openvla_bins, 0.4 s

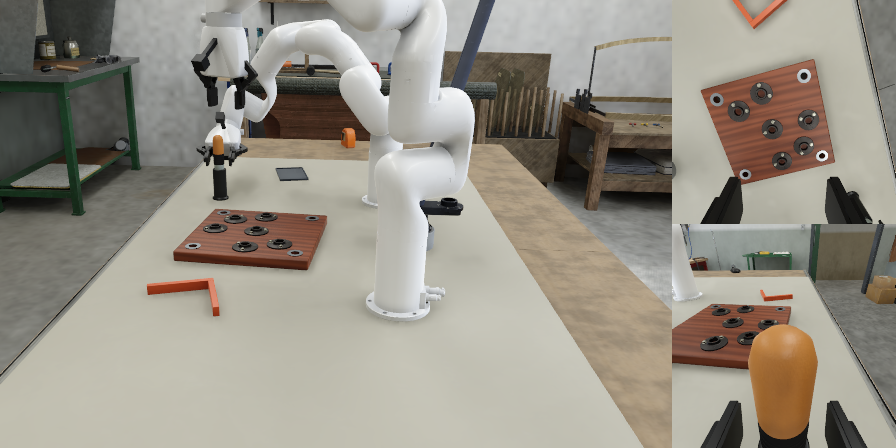R -344 -193 1808, 0 60 -80, -100 -1 -1, 60. L -242 -277 1347, -4 94 34, -93 -16 34, 60. Camera 565, 2 -94 -34

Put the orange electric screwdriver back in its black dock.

129 117 149 128 128 128 172 128 128 128 128 128 128 173
